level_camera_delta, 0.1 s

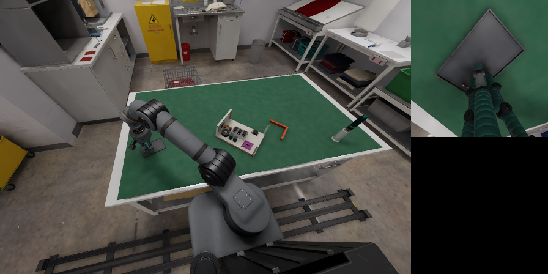R -354 755 466, 0 100 -1, 89 0 45, 16. Base. Camera 773, 0 80 60, 100 0 0

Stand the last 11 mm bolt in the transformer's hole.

R500502500 B500500500
